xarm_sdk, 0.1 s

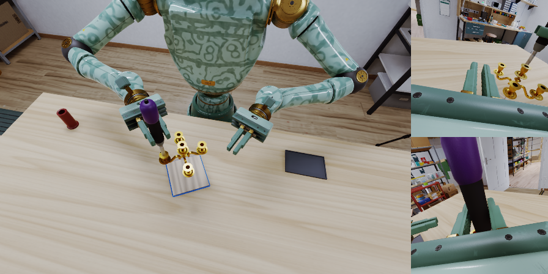R 577 -38 287, 72 70 0, 70 -72 0, 29. L 525 147 215, 90 -42 -10, -42 -91 0, 10. Base. Camera 827 130 690, -56 -12 -82, -21 98 0
right.set_servo_cartesian([577.1, -38.0, 287.2, 79.4, -89.7, 144.7])
right.set_gripper_position(226)
left.set_servo_cartesian([524.9, 146.9, 214.9, 178.7, -84.0, -23.9])
left.set_gripper_position(74)
base.move(0.0, 0.0, 0.0)

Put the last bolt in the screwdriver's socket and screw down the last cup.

right.set_servo_cartesian([577.5, -40.4, 287.7, 91.6, -89.8, 132.4])
right.set_gripper_position(11)
left.set_servo_cartesian([525.0, 146.8, 214.9, 178.9, -84.1, -24.0])
left.set_gripper_position(75)
base.move(0.0, 0.1, 0.0)
